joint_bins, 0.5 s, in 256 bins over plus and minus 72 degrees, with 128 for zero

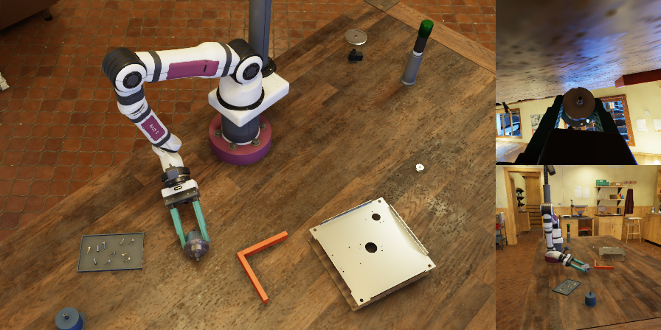R joints 100 62 137 86 88 -30, 168 -307 797, 84 -39 -38, 49 84 24, 40. Camera 673 -657 1880, -42 44 -79, 70 71 2

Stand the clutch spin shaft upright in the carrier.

116 110 124 106 111 132 0
